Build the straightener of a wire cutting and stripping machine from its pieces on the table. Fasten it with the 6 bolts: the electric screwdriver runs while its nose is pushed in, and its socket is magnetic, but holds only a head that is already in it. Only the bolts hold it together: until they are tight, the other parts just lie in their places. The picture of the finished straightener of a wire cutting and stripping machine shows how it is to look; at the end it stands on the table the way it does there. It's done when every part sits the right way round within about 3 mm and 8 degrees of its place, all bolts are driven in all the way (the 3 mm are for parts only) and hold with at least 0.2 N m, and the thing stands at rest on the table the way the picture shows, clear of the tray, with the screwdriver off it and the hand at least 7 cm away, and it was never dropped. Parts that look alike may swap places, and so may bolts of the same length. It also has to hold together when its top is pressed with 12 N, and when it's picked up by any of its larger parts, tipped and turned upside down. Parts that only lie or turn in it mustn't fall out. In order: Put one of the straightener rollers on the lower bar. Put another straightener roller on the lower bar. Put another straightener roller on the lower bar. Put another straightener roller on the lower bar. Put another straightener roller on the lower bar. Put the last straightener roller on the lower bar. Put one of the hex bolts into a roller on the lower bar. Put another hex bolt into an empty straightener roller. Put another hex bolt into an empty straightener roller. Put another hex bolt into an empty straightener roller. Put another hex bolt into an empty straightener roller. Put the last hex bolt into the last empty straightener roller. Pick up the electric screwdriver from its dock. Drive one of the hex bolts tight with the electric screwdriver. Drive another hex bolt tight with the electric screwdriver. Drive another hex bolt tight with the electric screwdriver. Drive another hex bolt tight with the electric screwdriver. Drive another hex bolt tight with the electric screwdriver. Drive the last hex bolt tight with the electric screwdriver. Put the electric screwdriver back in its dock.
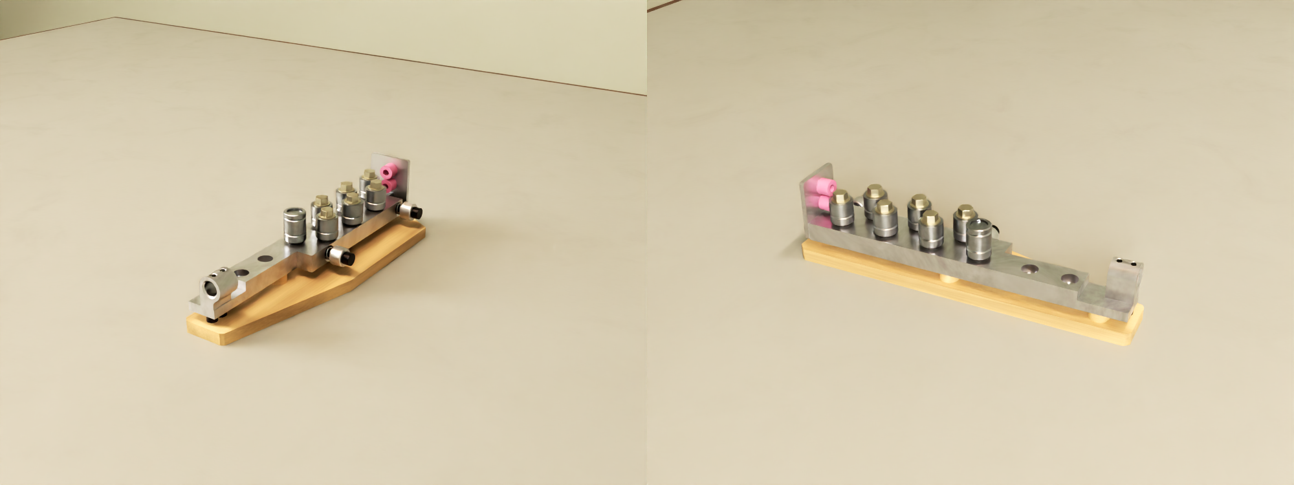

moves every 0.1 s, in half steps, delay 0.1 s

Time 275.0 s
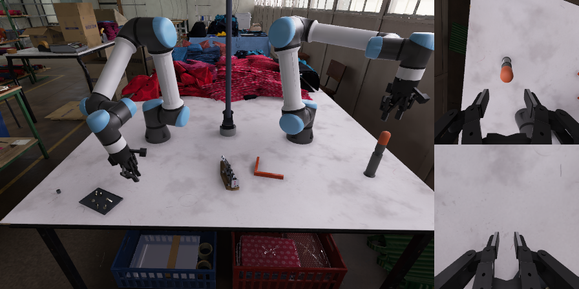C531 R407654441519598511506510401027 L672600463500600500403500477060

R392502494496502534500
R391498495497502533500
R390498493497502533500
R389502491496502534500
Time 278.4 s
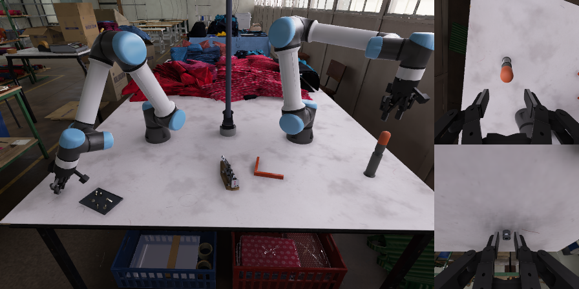C531 R329666437450587502497500400027 L672600463500600500403500477060

hold
hold
hold
R500500500500500500497
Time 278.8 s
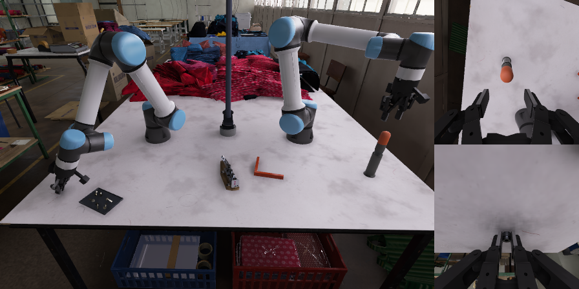C531 R329666437450587502497500400014 L672600463500600500403500477060

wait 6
R500494500
R498486501
R498484501500500496500
R498486501500500487500
R496490502498500471500
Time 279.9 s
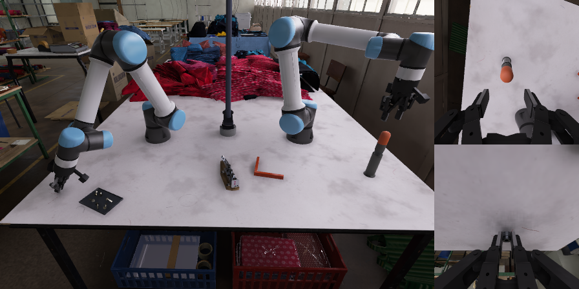C531 R329664437451587502497500400014 L672600463500600500403500477060

R494492501498500458500
R494492501499500446500
R491492500498500437500
R491494500499500435500
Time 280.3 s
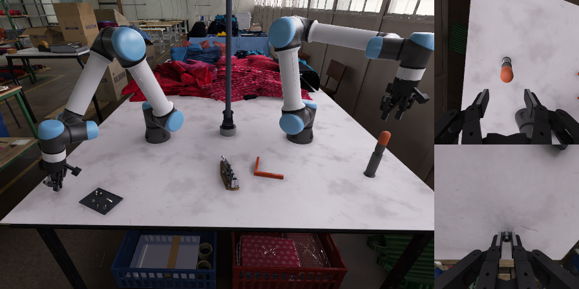C531 R328663437478597501497500400014 L672600463500600500403500477060

R491496500498500433500
R491498500496500434500
R491500500498500433500
R491504500497500431500
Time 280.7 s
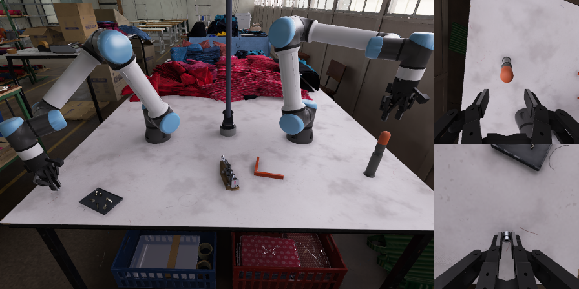C531 R327662437524597500497500400014 L672600463500600500403500477060

R491504500498502433500
R493506499497502436500
R493506499499500439500
R494508501499500446500
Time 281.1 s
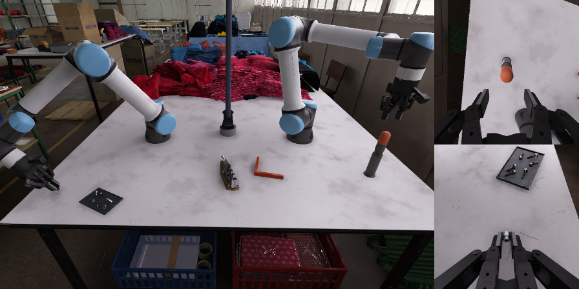C531 R325662437566575498497500400014 L672600463500600500403500477060

R496506500498500458500
R497510499498500471500
R500512500
R501510502501500493500
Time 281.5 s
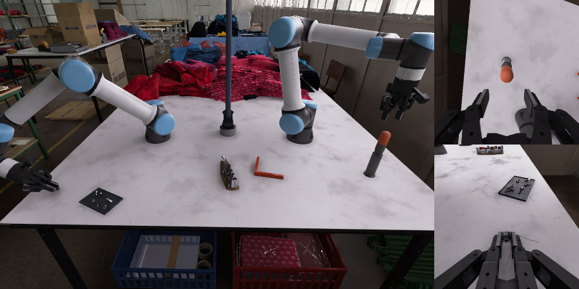C531 R324664437585552497497500400014 L672600463500600500403500477060

hold
hold
R500500500
hold
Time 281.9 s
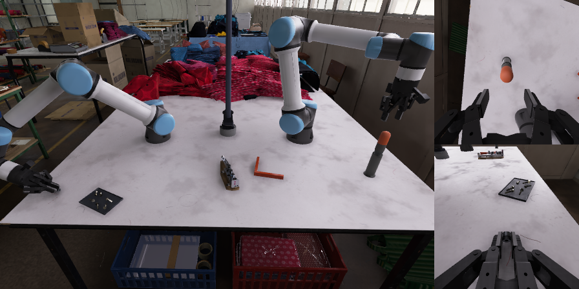C531 R324665437587550497497500400014 L672600463500600500403500477060

hold
R500504500
R500506500
R502506499
R502506499
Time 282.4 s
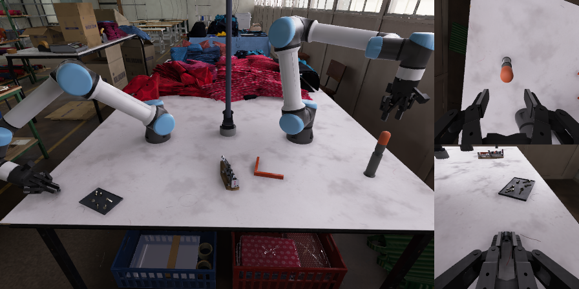C531 R324666437587550497497500400014 L672600463500600500403500477060

R500508500
R500506500
R500500500
hold
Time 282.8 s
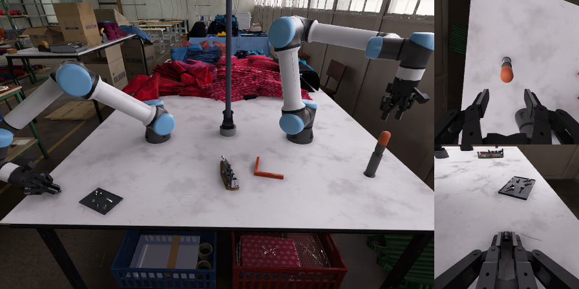C531 R324667437587550497497500400014 L672600463500600500403500477060

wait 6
R500500500500500500512
hold
hold
hold
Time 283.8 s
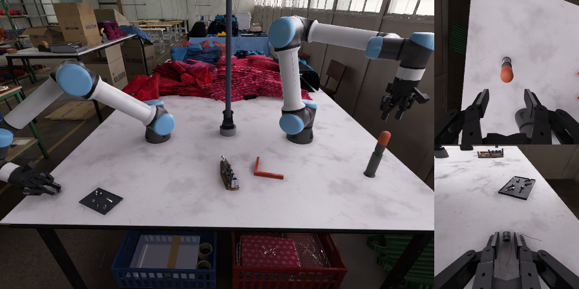C531 R324667437587550497497500400027 L672600463500600500403500477060

hold
R500496500
R498490501
R498486501
R500484500
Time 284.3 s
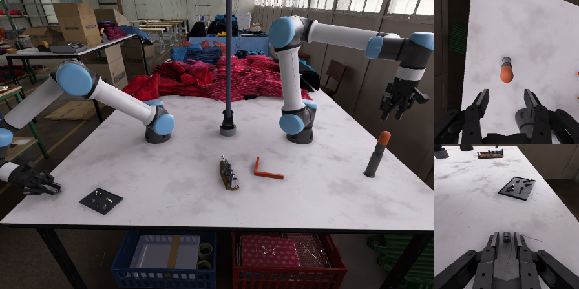C531 R324666437587550497497500400027 L672600463500600500403500477060

R501484502501500511500
R501484502501500522500
R500484500501500540500
R502488499501500554500
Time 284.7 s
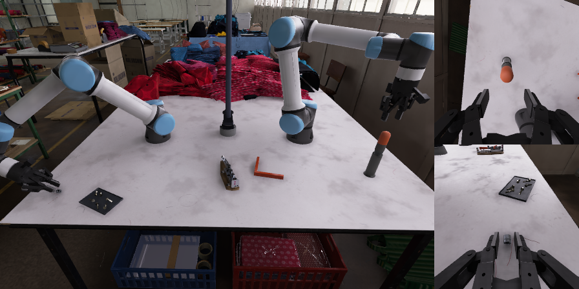C531 R324662438581559497497500400027 L672600463500600500403500477060

R505486497502500563500
R507490501503500569500
R509492500501500570500
R511496499501500570500
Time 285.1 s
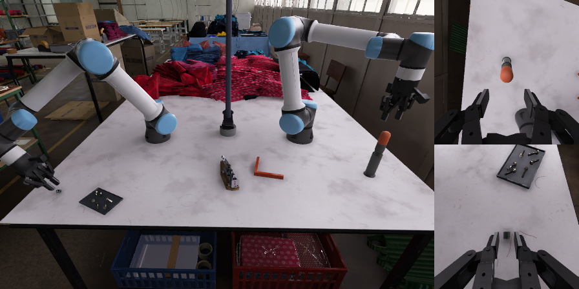C531 R325660437552585499497500400027 L672600463500600500403500477060

R511498499503500569500
R509496500503500569500
R510496502502500567500
R510496502501500565500
